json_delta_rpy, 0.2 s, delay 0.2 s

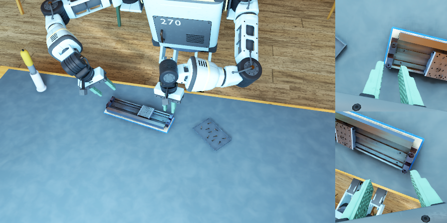R 425 -280 120, -27 38 -89, 26 -86 -44, 62. L 461 8 97, 1 1 -100, -19 -98 -1, 25. Base. Camera 1236 161 1013, -63 -13 -76, -19 98 -1

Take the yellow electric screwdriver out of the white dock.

{"right": {"position": {"x": -3.4, "y": -42.9, "z": 9.7}, "rotation": {"roll": -2.3, "pitch": -4.1, "yaw": 5.7}}}
